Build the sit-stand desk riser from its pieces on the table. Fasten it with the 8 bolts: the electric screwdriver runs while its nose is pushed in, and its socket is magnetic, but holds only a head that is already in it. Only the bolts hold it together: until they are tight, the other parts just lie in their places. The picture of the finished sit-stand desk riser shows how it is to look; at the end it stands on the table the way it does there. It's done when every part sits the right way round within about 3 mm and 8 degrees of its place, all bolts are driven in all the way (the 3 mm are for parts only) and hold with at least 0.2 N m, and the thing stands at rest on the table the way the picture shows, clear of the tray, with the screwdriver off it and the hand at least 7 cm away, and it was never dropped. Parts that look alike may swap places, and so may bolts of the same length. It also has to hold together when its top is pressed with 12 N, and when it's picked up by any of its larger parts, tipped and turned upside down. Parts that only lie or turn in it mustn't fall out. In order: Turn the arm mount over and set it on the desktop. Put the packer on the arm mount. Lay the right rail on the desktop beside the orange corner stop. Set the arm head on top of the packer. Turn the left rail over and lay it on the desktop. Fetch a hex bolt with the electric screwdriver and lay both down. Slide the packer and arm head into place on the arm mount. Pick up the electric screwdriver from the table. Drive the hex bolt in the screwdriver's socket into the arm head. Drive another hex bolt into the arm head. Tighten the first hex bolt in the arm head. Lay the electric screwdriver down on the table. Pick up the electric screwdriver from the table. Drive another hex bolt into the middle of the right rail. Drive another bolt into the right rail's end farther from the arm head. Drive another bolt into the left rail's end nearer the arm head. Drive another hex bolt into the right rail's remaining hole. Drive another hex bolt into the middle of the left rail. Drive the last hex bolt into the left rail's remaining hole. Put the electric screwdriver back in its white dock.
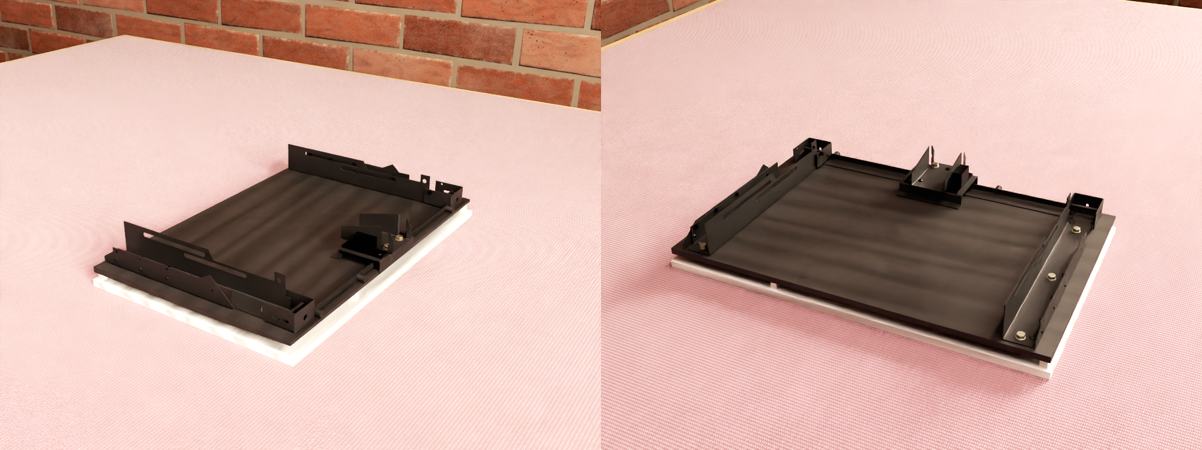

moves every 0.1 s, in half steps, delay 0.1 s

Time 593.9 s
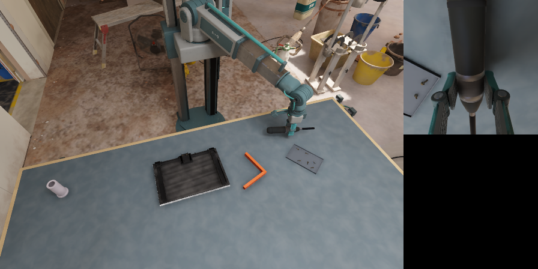C552 R602715418507600502502498600034e584652438

R532494467508572497500
R532494467507572495500
R532494467507572495500
R532494467507574495500
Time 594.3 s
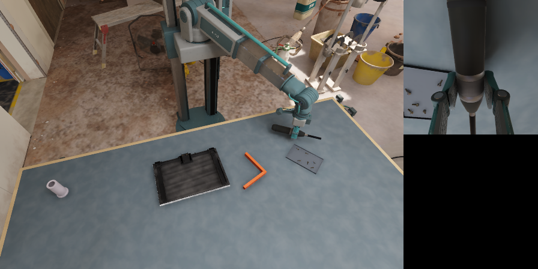C552 R607715414510599502541494591034e588652433

R532494469509574495500
R532494469509574495500
R530492471509572495500
R530492471511572494500
